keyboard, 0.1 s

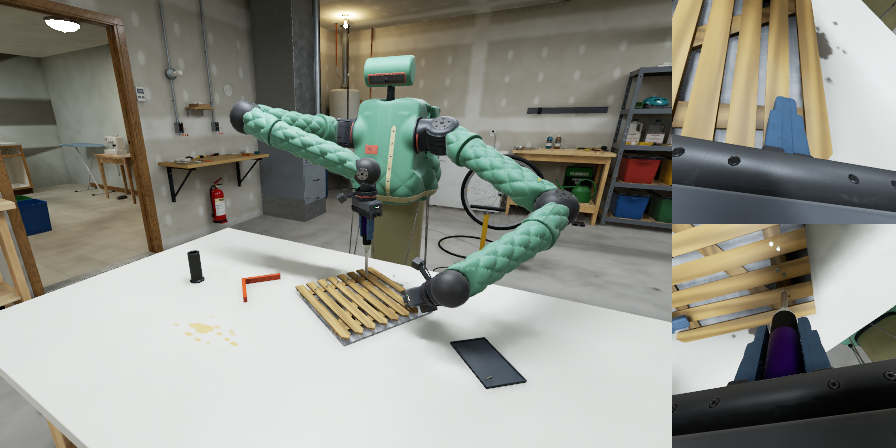R 100 365 1019, 2 100 1, -48 0 87, 30. L 209 504 843, -28 58 76, 94 0 35, 0. Base. Camera 539, 0 31 95, 100 0 0

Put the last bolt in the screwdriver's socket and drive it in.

R> r2 x10 L> r1 z3
